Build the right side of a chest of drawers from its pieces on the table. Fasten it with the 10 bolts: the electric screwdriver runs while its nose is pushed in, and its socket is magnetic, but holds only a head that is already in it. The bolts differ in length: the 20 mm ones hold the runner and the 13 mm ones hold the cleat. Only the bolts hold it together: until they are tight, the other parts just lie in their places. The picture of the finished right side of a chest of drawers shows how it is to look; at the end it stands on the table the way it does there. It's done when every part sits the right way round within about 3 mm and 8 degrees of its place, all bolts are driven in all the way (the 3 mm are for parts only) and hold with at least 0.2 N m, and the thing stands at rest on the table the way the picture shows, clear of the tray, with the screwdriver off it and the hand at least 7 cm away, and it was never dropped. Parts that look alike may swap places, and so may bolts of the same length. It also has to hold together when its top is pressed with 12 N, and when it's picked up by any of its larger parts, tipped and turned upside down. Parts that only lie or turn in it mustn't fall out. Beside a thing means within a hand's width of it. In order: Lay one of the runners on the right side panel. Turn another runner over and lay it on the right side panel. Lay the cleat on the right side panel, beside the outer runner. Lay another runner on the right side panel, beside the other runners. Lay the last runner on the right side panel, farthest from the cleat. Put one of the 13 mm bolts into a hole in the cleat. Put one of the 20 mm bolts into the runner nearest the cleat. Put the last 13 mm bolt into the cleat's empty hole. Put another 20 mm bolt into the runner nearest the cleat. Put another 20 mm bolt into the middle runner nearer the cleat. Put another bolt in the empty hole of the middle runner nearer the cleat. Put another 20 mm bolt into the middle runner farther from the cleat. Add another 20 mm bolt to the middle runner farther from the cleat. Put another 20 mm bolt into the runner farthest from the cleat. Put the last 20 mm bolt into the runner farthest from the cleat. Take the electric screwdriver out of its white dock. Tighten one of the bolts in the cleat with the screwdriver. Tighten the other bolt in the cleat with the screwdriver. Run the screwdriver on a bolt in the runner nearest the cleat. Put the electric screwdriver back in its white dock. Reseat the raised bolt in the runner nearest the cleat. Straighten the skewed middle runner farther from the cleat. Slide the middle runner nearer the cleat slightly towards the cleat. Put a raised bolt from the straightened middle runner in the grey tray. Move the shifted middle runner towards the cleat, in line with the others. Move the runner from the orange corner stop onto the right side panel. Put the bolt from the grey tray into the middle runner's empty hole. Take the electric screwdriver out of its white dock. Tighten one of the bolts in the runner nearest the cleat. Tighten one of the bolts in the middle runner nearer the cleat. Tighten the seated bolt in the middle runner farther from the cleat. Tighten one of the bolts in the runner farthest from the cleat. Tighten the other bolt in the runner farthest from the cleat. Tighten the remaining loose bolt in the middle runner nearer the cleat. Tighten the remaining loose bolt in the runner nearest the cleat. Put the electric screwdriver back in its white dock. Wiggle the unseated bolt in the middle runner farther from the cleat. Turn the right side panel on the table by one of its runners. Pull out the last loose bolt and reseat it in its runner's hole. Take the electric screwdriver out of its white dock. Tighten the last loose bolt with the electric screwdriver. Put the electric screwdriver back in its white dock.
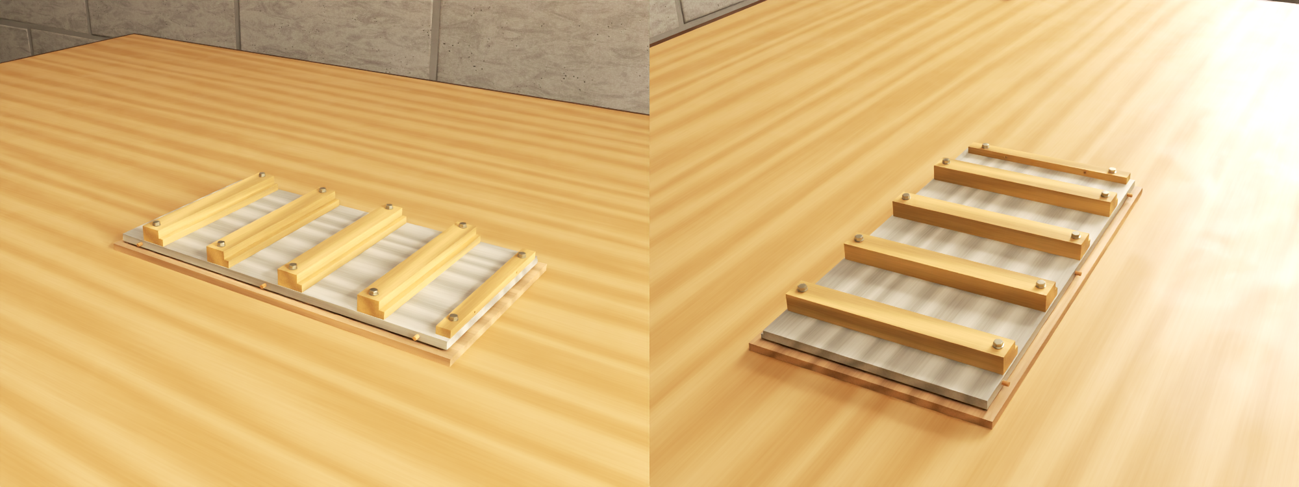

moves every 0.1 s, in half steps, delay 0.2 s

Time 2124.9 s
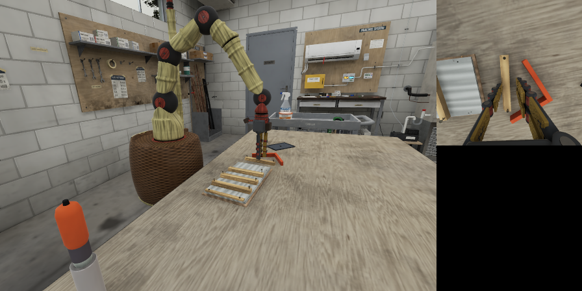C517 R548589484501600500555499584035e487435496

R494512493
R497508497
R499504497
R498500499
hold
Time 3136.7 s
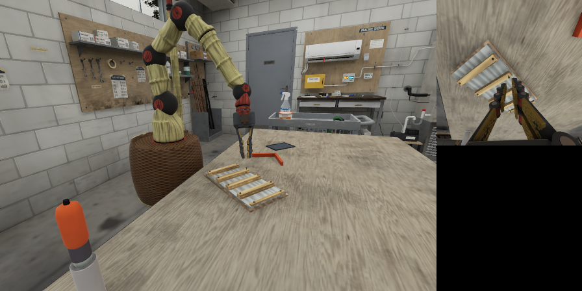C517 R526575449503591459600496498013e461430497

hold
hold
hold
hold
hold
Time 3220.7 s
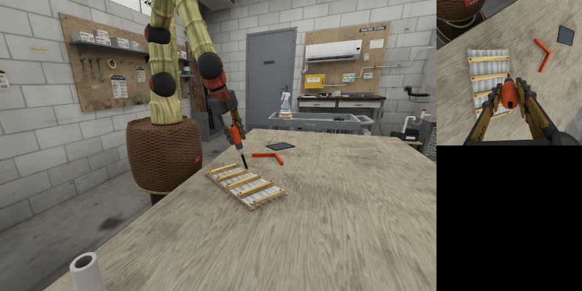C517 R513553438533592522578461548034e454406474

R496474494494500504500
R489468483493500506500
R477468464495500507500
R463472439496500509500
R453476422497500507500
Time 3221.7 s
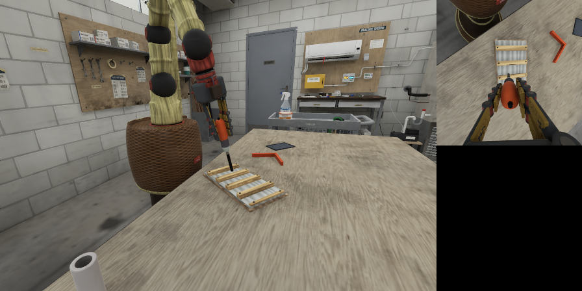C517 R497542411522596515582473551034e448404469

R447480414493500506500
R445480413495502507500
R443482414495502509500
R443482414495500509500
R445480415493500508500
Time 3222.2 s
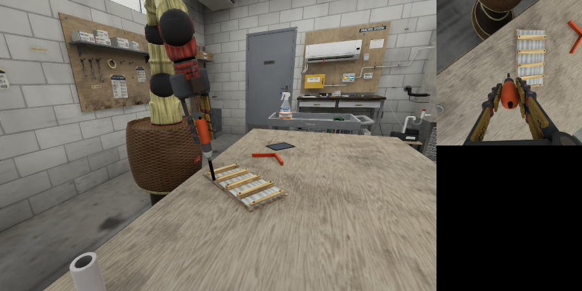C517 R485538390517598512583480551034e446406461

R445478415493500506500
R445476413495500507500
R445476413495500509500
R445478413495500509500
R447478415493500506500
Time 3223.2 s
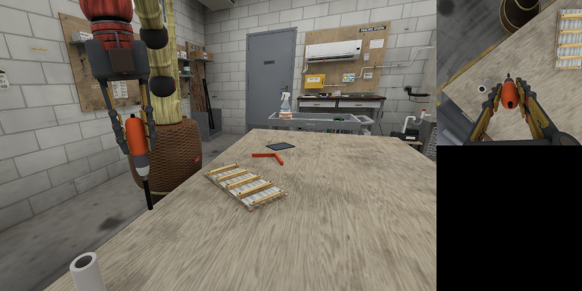C517 R456529343504600503585495553034e440417438

R449490414
R453496422
R460498436
R471500457
R483500478
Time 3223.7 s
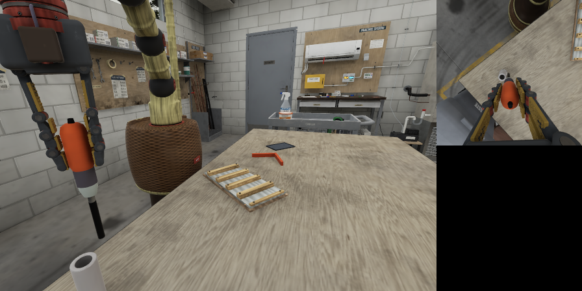C517 R442527319502600503585497553034e435433419

R491498495497500501500
R497496501
hold
hold
hold
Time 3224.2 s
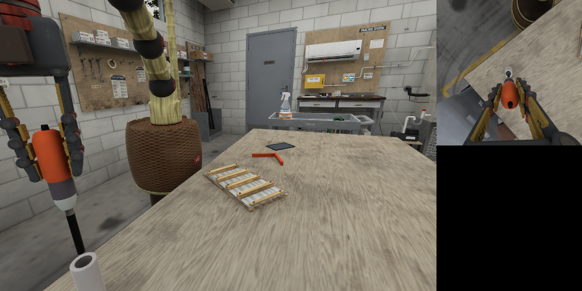C517 R440528316501600502585498553034e434436417

hold
hold
hold
R499494504
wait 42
R499496504
R499498504
R497502503
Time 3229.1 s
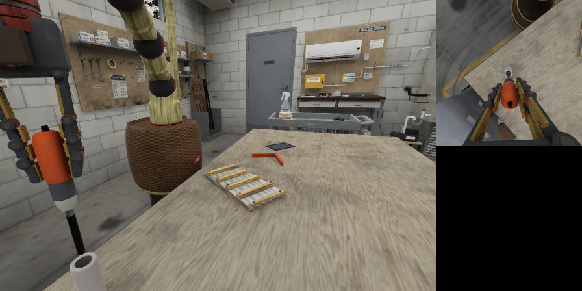C517 R440528316501600502585498553034e434436417

R497508503
R499512504
R499516504
R499520502
R499526504501500498500
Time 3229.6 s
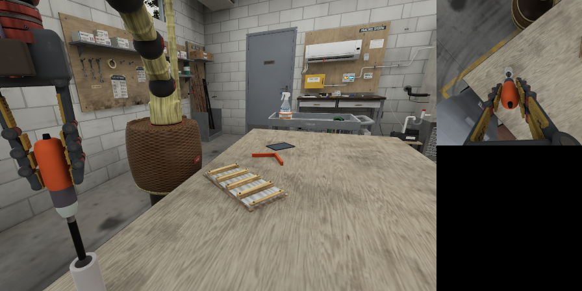C517 R439532316501600502585498553034e434437416

R499532502
R499538502
R499542504
R499544504
R499538504
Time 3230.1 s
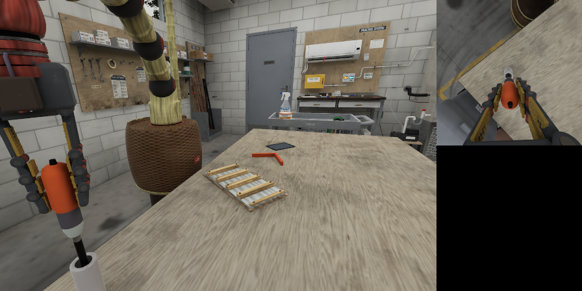C517 R439542315502600502585497553034e433440414

R499532504
R499524504
R499520504
R499514504
R499512504
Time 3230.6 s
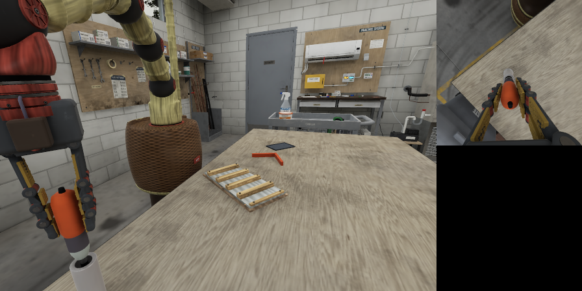C517 R439552315502600502585497553034e434445412

R499508504
R499504502
R499500502
R499498504
R499496504
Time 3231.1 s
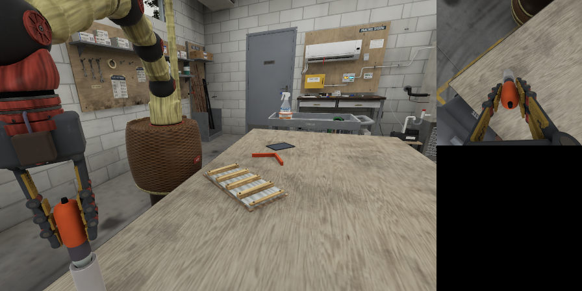C517 R439556315502600502585497553034e434447411

hold
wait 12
R500496504498500499522
hold
hold
hold
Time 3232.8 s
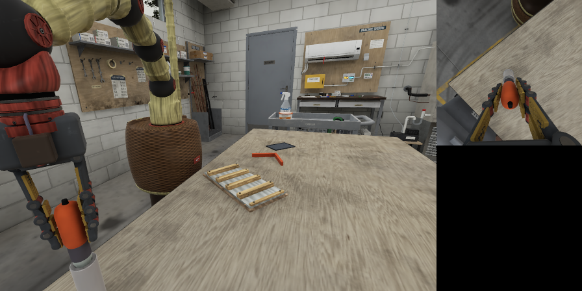C517 R439556315502600502585497553034e434446411

R499496502
hold
hold
hold
R499494504500500500510
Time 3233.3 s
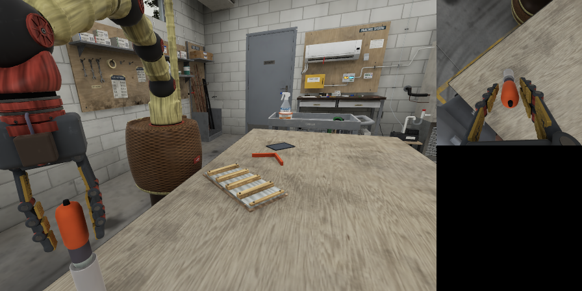C517 R439556315502600501585497553056e434447411

R499490504
R499486504500500500509
R499476504
R499466504
R499452502
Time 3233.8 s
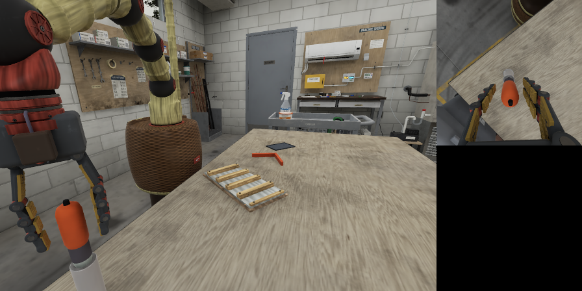C517 R439555315502600502585497553071e434446412

R499440502
R499428502
R499422504
R499426504
R500434504
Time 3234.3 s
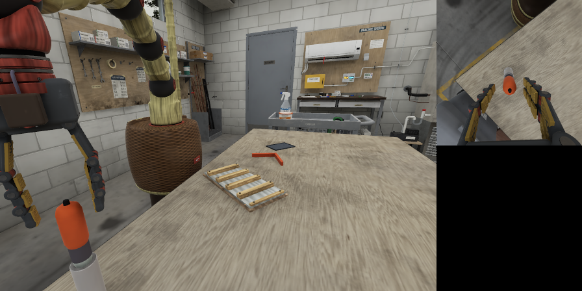C517 R439541315502600501585497553070e433439415

R500452504
R500466504
R499482504
hold
hold
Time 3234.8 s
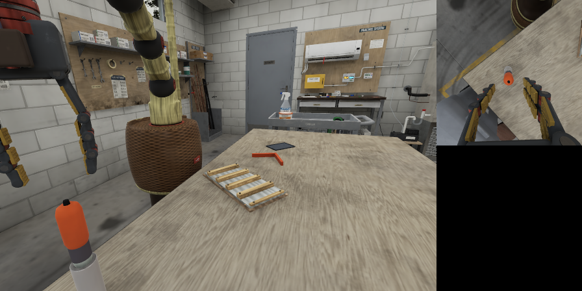C517 R440528316502600502585497553070e433436417

hold
hold
hold
hold
hold
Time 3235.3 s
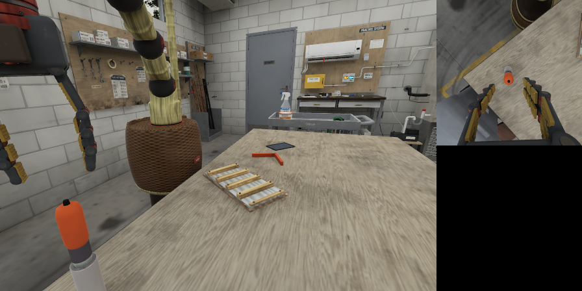C517 R439528316502600502585497553070e433436417

hold
hold
hold
hold
hold
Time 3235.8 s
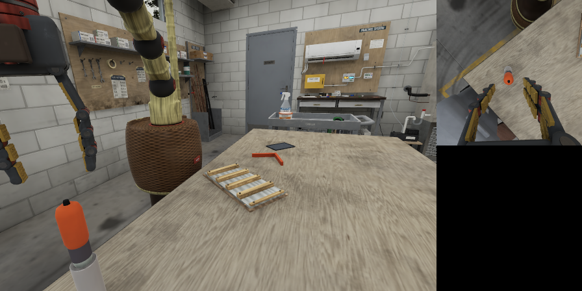C517 R439528316502600502585497553070e433436417

done
